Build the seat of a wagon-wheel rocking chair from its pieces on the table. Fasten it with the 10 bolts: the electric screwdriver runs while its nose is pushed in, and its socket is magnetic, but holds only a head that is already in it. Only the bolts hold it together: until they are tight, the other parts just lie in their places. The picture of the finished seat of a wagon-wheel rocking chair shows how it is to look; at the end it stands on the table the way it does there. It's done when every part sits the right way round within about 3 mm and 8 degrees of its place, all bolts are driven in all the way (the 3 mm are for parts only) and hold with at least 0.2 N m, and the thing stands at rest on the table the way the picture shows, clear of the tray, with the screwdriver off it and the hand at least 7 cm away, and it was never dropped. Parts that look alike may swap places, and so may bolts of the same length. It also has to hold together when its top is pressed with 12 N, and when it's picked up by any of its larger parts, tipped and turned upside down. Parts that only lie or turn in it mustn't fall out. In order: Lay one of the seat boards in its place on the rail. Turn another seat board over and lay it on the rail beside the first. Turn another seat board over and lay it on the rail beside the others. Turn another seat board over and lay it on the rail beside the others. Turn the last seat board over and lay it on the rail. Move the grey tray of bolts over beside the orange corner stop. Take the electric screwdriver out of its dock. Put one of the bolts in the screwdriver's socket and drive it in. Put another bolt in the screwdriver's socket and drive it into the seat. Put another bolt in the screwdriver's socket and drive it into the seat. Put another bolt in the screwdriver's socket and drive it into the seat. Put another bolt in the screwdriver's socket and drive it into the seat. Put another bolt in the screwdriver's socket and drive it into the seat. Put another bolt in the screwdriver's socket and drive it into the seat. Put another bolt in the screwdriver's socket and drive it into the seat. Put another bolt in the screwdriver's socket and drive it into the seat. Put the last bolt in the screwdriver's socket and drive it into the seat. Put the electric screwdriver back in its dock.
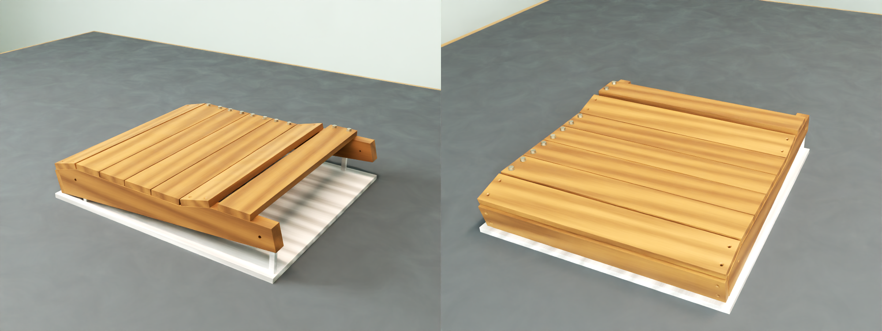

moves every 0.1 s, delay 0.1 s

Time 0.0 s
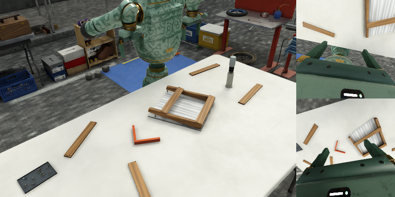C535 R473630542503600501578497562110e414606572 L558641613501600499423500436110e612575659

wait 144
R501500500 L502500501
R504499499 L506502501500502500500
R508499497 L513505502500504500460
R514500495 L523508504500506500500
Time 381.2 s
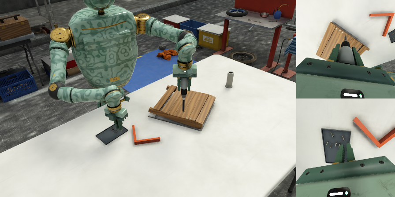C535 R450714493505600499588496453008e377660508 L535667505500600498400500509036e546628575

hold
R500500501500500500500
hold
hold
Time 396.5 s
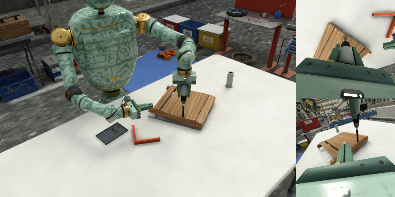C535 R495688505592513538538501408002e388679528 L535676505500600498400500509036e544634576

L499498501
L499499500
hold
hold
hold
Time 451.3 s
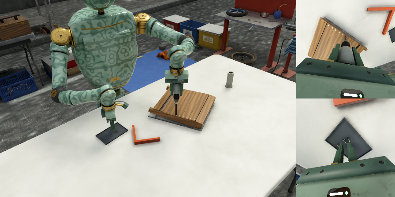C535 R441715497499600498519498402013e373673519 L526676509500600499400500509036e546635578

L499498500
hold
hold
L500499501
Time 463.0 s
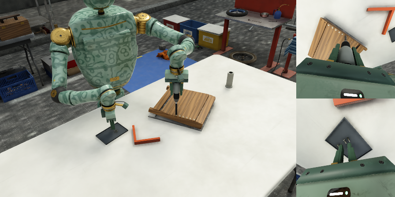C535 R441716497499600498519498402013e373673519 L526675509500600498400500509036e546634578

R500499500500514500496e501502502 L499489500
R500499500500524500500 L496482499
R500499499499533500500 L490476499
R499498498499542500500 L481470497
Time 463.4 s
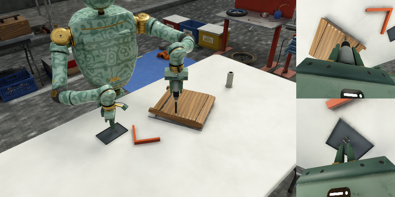C535 R441715497499600498498498400009e373673519 L526671509500600498400500509036e546632577

R499498498500548499500e499500500 L473467496e492479485
R499498498500551499500 L466467494
R499498499500552500500 L461469492
R499498498500552500500e501499499 L460470493
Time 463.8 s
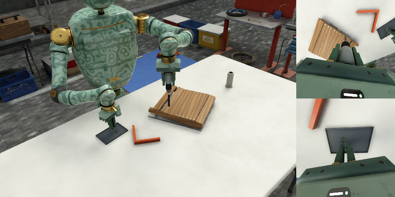C535 R440715496498600499434498425009e373673518 L514658507500600498400500509036e543622571

R499498498500552500500 L463474494
R500498499500552500500 L470480495
R500498499500552500500 L478487497
R500498498500552500500e501499499 L487494499
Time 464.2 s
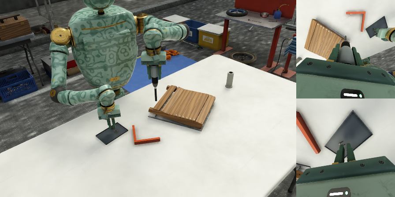C535 R440714495498600501400498495009e372672517 L499647505500600499400500509036e536612564

R500498499500552500500 L494498500
R500499499500551500500 L498499500
R499498498500552500500
R499498498500552500500e501499499
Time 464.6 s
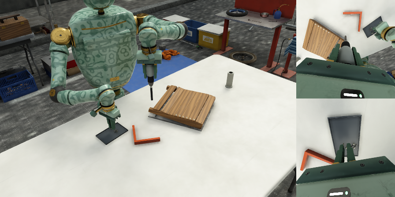C535 R440714495499600503427498568009e372671517 L495646504500600498400500509036e534611563

R500498498500552500500
R500499499501552500500
R499498498500552500500
R499498498500552500500e500498499
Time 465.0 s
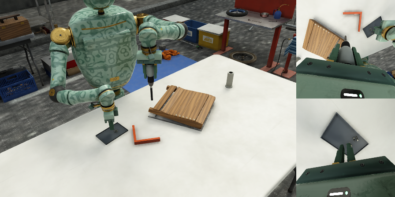C535 R440713494501600503497497600009e372670516 L495646504500600498400500509036e534611563

R499498498500552500500
R500498499500552500500
R500498498500552500500e500499498
R499499498500552500500
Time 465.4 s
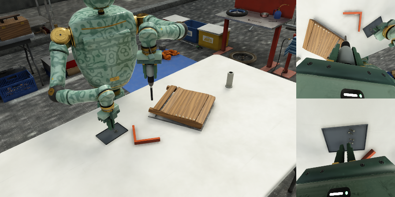C535 R440713492503600501570497572009e372669515 L495646504500600498400500509036e534611563

R499499499500552500500
R500499499500552500500
R500500500500552499500e500500500
R500501500500551500500
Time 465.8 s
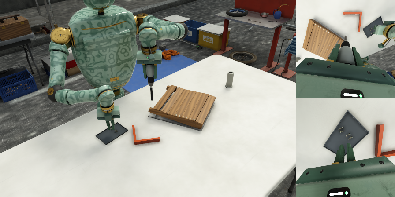C535 R440713491502600499600498500009e372667513 L495646504500600498400500509036e534611563

R500502501500547500500
R500503501500540500500
R499503501500531500500
R499502500500520500500e500503503
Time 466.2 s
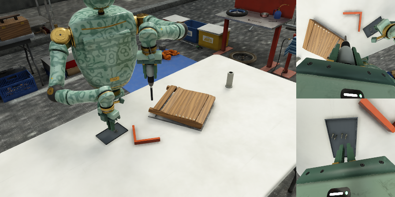C535 R440714491501600498576498435009e372667513 L495646504500600498400500509036e534611563

R500502500499511500500
hold
hold
hold
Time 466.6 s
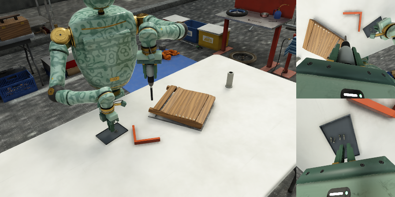C535 R440715491500600497561498421009e372668514 L495646504500600498400500509036e534611563

hold
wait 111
R499500500500500499506
R499503500
R499507500500501500496
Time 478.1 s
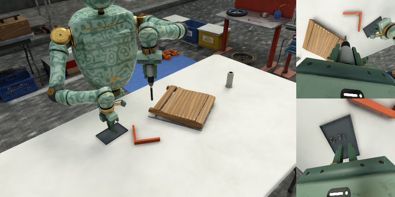C535 R440715491501600497562497421015e372668514 L495646504500600498400500509036e534611563

R500511500
R500512501
R499508501
R499505501
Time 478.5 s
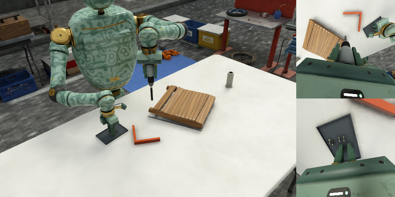C535 R440720491501600498561498421011e372670516 L495646504500600498400500509036e534611563

R500504500
R501503501
R502501502
R503500504
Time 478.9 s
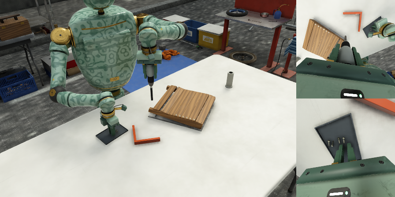C535 R440722491501600498561498421011e372671517 L495646504500600498400500509036e534611563

R504499504
R504499504
R504499504
R504500504
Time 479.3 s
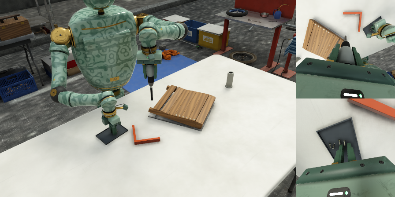C535 R442722493501600498561498421011e373671517 L495646504500600498400500509036e534611563

R502501503
R500502501
hold
hold
hold
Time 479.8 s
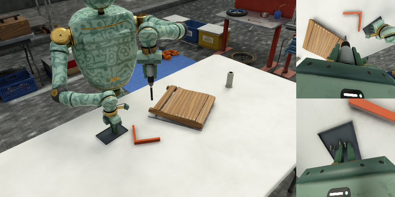C535 R443722493501600497561498421011e374671517 L495646504500600498400500509036e534611563

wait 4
R499501500500500500495
hold
hold
hold
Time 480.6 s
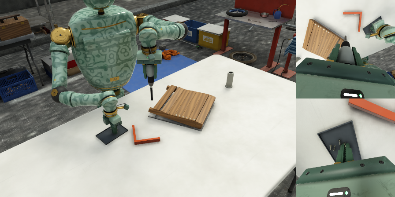C535 R443722493501600497561497421003e374671517 L495646504500600498400500509036e534611563

R499500500500500500495
hold
hold
hold
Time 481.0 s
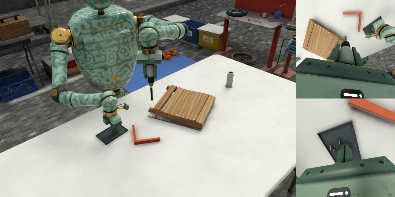C535 R443722493501600497561497421002e374671517 L495646504500600498400500509036e534611563

hold
R500498501
R500494501501500499500
R504487501502501496500
R509482502504502492500
R516479504507503486500
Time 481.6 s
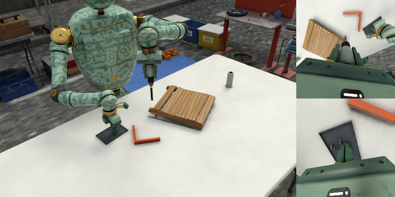C535 R443719493503600499560497420002e373671516 L495646504500600498400500509036e534611563

R522477506510504481500
R528476507512504477500
R533477508514504475500e501512511
R535478508515504474500
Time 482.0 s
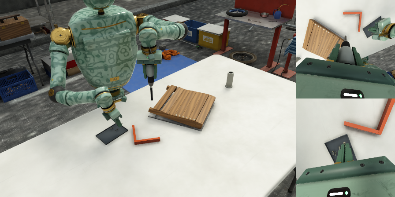C535 R453710495530595511554492416002e371671517 L495646504500600498400500509036e534611563

R535478509515505474500
R535476508515505474500
R534476508516504474500
R534477508516503474500
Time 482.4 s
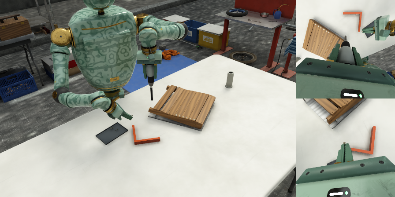C535 R468700498565572526545492411002e375677523 L495646504500600498400500509036e534611563

R534478508516503475500e523512521
R533481509516502477500
R532486511514502479500
R528491511511502484500
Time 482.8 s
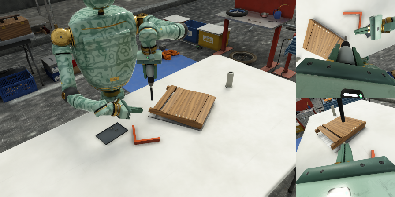C535 R483690501586535537540497408002e385681530 L495646504500600498400500509036e534611563

R523495510508501489500
R517498508504500493500
R510500506
R505500504
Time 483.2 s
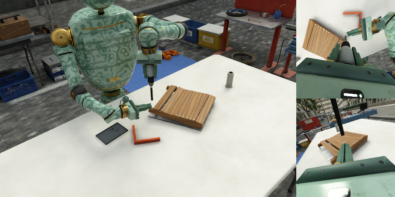C535 R493688504591513538539501408002e394682535 L495646504500600498400500509036e534611563

hold
hold
hold
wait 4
L499500501
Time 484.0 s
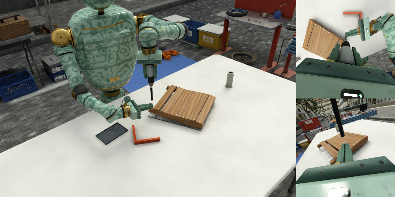C535 R495688505591513538539501408002e395682535 L495646504500600498400500509036e534611563

L499501501
L499502501
L499502500
L499502500
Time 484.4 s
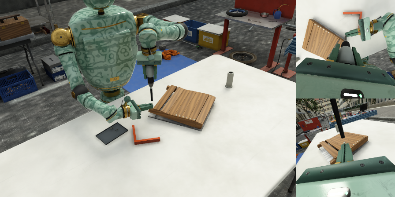C535 R495688505591513538538501408002e395682535 L495648504500600498400500509036e534612563

L499502501
L499503501
L499503501
L499502501
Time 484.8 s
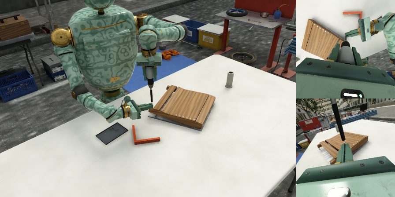C535 R495688505591513538538501408002e395682535 L495649504500600499400500509036e534613562

L500502500
L500502500
L499502501
L499502501
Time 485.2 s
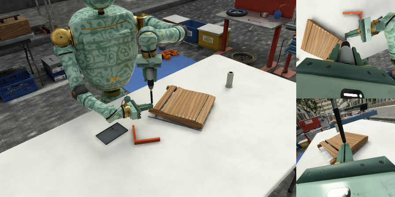C535 R495688505591513538538501408002e395682535 L495651504500600498400500509036e534614562

L500502501
L500503501e500507500
L500503501
L499503500
